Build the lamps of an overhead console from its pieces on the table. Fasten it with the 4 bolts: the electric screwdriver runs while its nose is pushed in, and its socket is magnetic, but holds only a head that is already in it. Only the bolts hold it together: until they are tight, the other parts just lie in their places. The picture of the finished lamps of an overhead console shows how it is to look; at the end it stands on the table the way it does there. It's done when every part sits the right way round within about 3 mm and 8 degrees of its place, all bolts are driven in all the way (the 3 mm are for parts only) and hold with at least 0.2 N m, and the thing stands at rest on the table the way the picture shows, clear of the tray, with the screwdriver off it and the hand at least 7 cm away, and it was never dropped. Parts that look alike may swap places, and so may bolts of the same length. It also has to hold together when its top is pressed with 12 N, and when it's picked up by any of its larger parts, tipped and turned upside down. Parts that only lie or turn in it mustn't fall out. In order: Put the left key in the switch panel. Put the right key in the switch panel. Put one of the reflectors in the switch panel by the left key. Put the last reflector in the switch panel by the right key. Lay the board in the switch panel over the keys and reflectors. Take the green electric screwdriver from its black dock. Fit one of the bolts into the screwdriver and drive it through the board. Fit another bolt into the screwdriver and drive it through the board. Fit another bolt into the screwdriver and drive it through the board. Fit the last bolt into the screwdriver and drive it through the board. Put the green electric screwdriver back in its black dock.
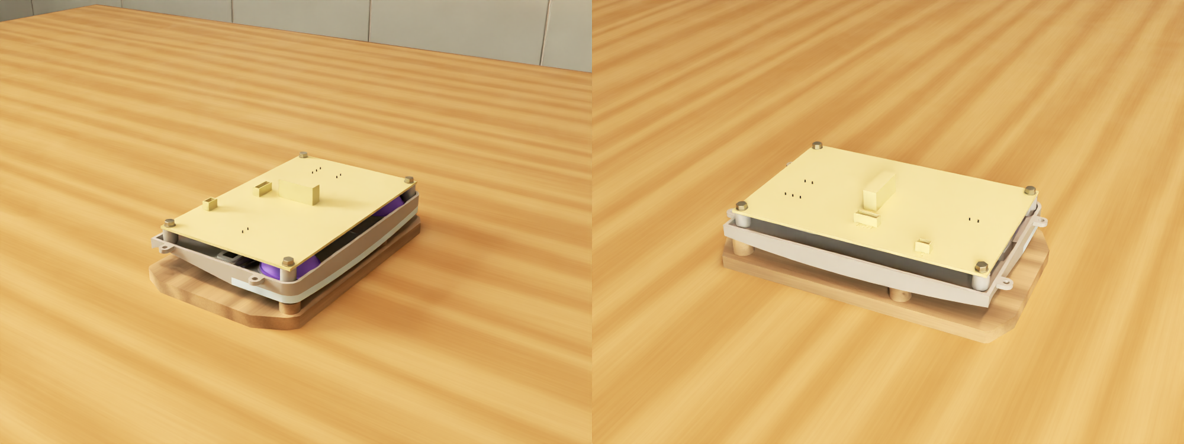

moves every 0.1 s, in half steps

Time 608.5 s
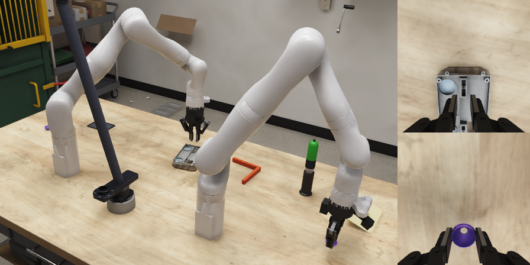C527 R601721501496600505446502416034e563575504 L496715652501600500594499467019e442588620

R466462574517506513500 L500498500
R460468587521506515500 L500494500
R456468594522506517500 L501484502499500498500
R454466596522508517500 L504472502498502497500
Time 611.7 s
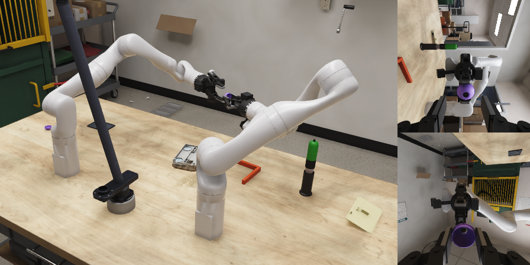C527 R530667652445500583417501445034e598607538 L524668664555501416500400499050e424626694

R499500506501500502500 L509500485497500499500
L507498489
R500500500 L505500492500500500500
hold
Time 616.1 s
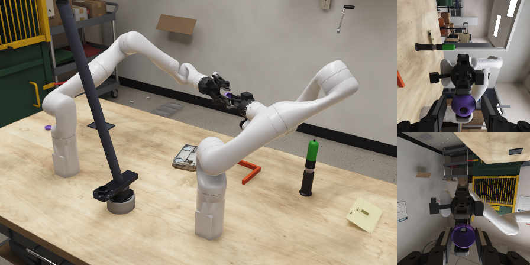C527 R530667652445500583417501445034e598608539 L529667655556500417500400500050e426623691

L500500500
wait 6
L500500500500500500490
hold
hold
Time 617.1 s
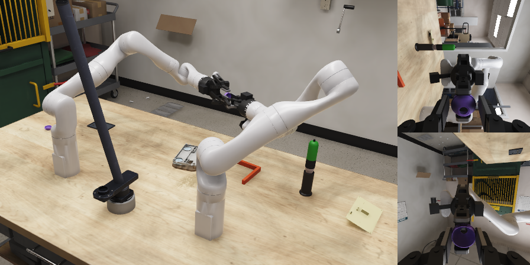C527 R530667652445500583417501445034e598608539 L529667655556500417500400500039e426623691

hold
L500500500500500500496
hold
L500500500500500500497
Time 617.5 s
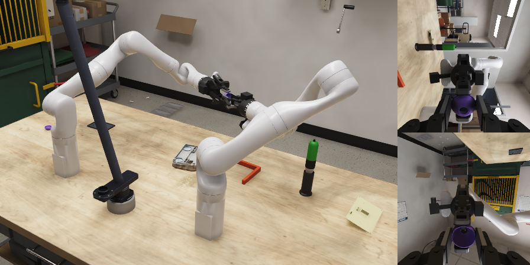C527 R530667652445500583417501445034e598608539 L529667655556500417500400500035e426623691

hold
L500500500500500500490
L500500500500500500490
L500500500500500500490
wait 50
R500500500500500500518
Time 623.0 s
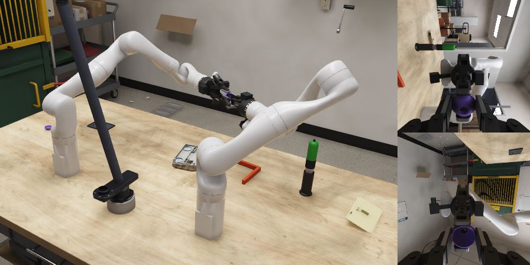C527 R530667652445500583417501445034e598608539 L529667655556500417500400500034e426623691

hold
hold
hold
hold
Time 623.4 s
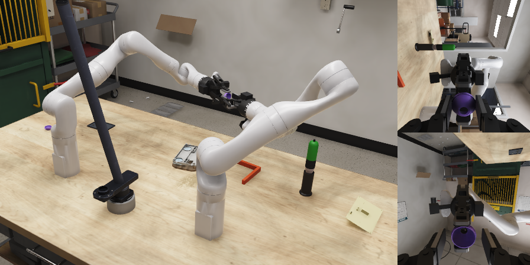C527 R530667652445500583417501445052e598608539 L529667655556500417500400500034e426623691

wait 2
R502500499 L499500503
R504502495 L498500504
R509502487 L491504508502500499500
R513500480 L486506511504500500500
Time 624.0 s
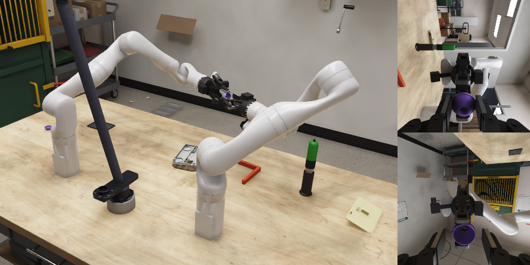C527 R531667651445500583417501445052e598608537 L528667656556500417500400499034e426623691

R521500473 L476514511513502501500
R522502467500500500500 L468520501523504502500
R523502469 L461534491533506503500e491446475
R517500475 L459544484541508505500
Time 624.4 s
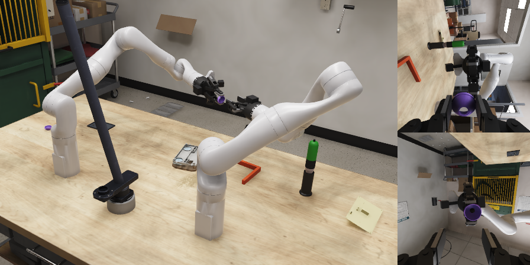C527 R535667644445500584416500445052e598607531 L521672657554514417501401484034e423616689

R513500483 L457548473546510506500
R506502491 L455550470551512506500
L455554467552516507500
R500500500 L455556467550518508500
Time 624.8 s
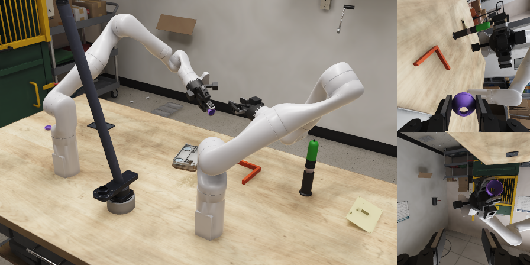C527 R537668642445500584416500445052e598606528 L512683651546544423501413450034e422601678

L452554466550520508500
L451552467551520510500
L451550465550522511500
L451552465548524512500
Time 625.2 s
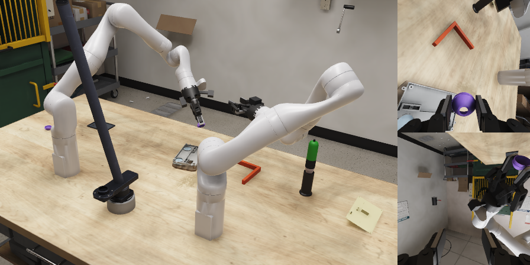C527 R537667642445500584416501445052e598606528 L503693644534569436497433426034e422588663

L452552466548526512500
L454550468547528515500
L454548468544528517500
L452550466542528518500
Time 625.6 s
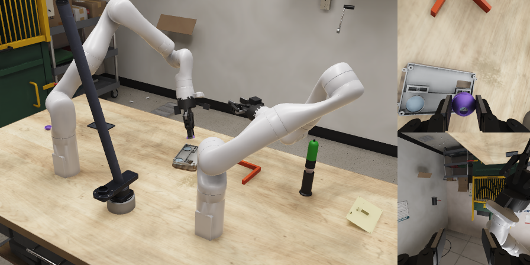C527 R537667642445500583417501445052e598606528 L492705637515590458485461409034e426581645

L457550470538526516500
L465546475532522513500
L472544482522516512500
L479542485515512509500
